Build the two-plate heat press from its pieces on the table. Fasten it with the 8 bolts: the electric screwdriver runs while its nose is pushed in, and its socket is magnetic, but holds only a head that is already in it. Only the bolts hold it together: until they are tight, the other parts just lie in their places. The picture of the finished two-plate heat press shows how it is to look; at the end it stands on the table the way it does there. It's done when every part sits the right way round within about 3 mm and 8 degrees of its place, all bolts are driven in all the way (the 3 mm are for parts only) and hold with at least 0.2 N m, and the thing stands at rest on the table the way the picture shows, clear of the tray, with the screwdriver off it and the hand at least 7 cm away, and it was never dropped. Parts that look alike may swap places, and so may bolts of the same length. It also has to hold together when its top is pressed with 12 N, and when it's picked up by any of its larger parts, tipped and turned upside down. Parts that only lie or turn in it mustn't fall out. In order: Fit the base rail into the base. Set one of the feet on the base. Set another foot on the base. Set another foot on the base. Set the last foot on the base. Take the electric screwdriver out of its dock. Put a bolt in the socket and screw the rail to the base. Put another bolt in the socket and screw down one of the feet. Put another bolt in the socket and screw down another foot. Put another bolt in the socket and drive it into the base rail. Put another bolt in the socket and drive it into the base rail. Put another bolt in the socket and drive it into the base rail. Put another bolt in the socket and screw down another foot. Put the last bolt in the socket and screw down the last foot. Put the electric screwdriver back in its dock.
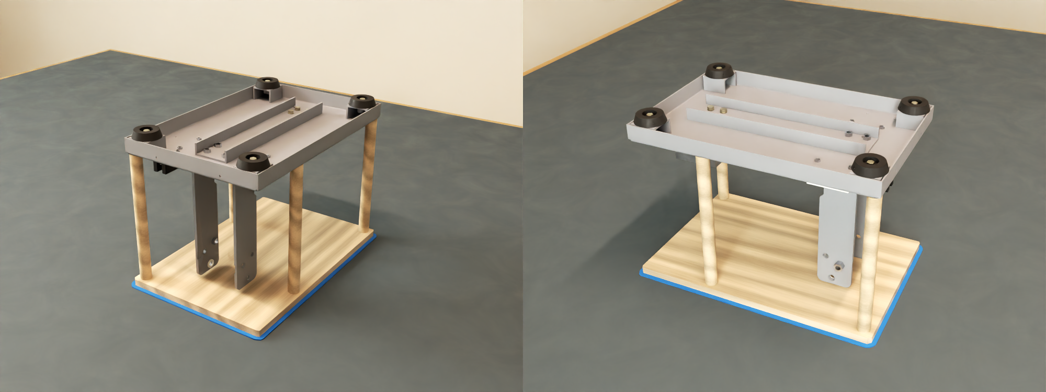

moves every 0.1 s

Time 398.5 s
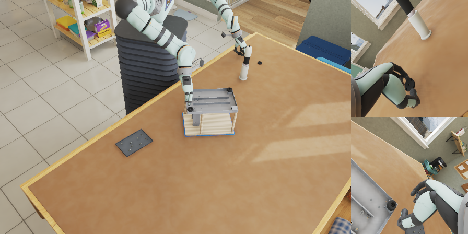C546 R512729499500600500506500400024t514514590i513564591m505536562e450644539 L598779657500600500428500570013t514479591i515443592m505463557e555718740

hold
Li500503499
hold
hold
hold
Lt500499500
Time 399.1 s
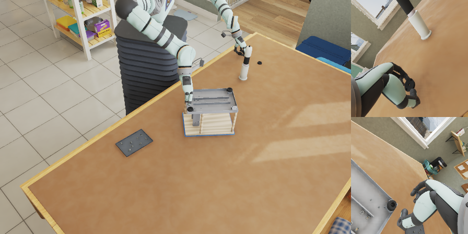C546 R512729499500600500506500400024t514514590i513564591m505536562e450644539 L598779657500600500428500570013t514479591i514443592m505463557e555718740

hold
hold
hold
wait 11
Lt501498499
hold
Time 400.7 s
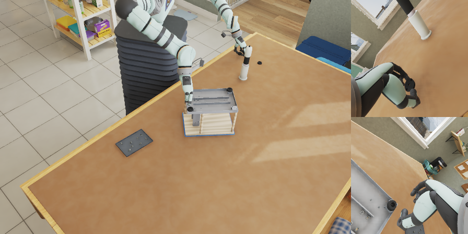C546 R512729499500600500506500400024t514514590i513564591m505536562e450644539 L598779657500600500428500570014t514480591i514443592m505463557e555718740

hold
hold
hold
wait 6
R500498503 L500496501499500501500
R504496508503500499500 L500491499497499502500
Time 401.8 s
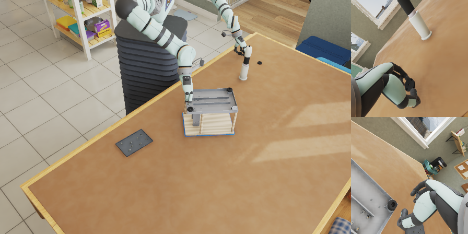C546 R513729500501600501506501400024t514514590i513564591m505536562e450644539 L598778657499600499428500569013t515479591i514443592m505463557e555717741

R510494515506500498500 L500483496494497503500
R517492525511499496500 L501473494491496505500
R522490534515498494500 L502467493488495507500
R525489539517498494500 L502464492487495508500
R527488540517498493500 L501463492487495507500t499499500
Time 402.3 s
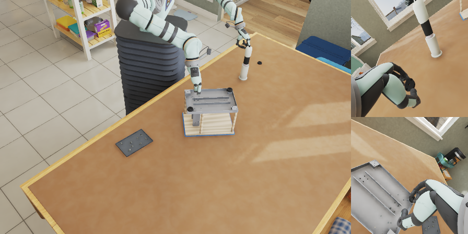C546 R524725516509596525510524403024t514514590i513564591m505536562e451644538 L599762652489597479422505563013t515479591i514443592m505463557e557714744

R528488541518499493500 L501463492487494507500
R528488541519499493500i500501500 L501463491486494508500
R527489541519498493500 L501463491486495508500t500499499
R527489541518498493500 L502464492487495507500
R528489541518498493500 L502465493487495507500
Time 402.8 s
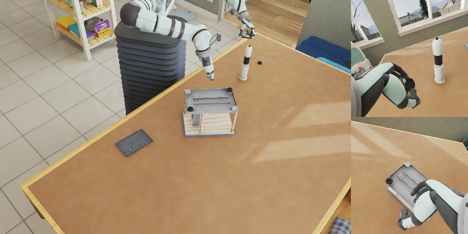C546 R540719539519581555517553417024t514514590i513565591m505536562e455649536 L600743646479586454415508552013t514479591i514443592m505463557e558710746

R529490541519498493500t500499500 L501465492486494507500
R528490542519498493500 L501465492486494507500
R528490542518498493500e519518494 L500465491487495507500
R528490542518499493500 L501465491487495507500
R529489543519499493500 L501464491486495507500
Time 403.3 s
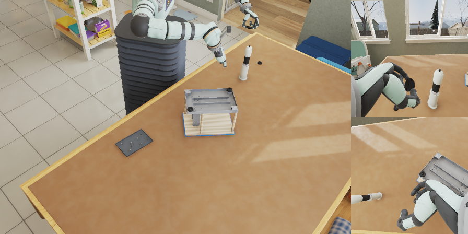C546 R556714562525555580527575440025t514513590i513565591m505536562e464659532 L601723640475569432409507541013t514479591i514443592m505463557e559709746

R529490543519499493500 L501464491486494508500
R528491542518499493500 L501465492487494508500
R528491542518498493500 L500465491487495507500
R529491542518498493500 L500465491487495507500
R529491543519499493500 L500465491486494507500
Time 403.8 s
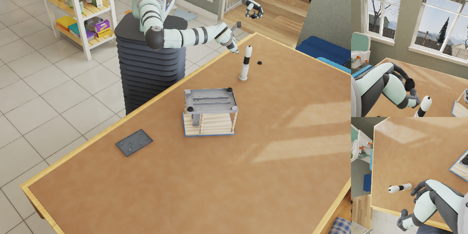C546 R572708585527522594538587469025t514513590i513565591m505536562e478672531 L601704634474546415405502530013t514479591i514443591m505463557e561709743

R528491543519499493500 L500468492488495506500
R528490543518499493500 L500476494491496504500
R529490543518499493500 L499485497494497503500
R529491543518500493500 L499492499
R528491543518500493500 L499497501499500500500
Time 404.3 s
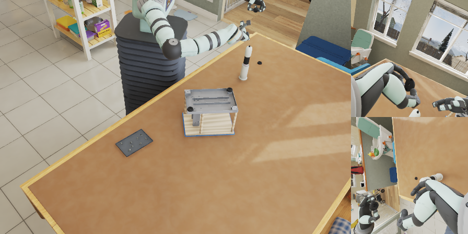C546 R588703608525486596550587500025t514513590i513565591m505536562e494690538 L602694631477534409403500525013t514479591i514443591m505463557e561710739

R526491541517499493500
R522493536514500494500
R515495526510500496500
R508496515506500498500
R502498506503501499500
